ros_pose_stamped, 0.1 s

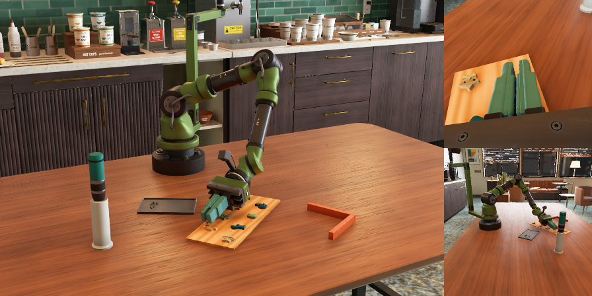R 244 -413 41, -24 -92 -31, -97 25 0, 6. Camera 664 -1599 605, -29 91 -30, 95 31 0
pose: {position: {x: 0.2444, y: -0.4130, z: 0.0413}, orientation: {x: 0.497, y: -0.638, z: 0.359, w: 0.466}}
gripper: {position: 0.0062}

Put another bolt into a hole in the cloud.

pose: {position: {x: 0.2430, y: -0.4129, z: 0.0393}, orientation: {x: 0.496, y: -0.638, z: 0.359, w: 0.466}}
gripper: {position: 0.0000}
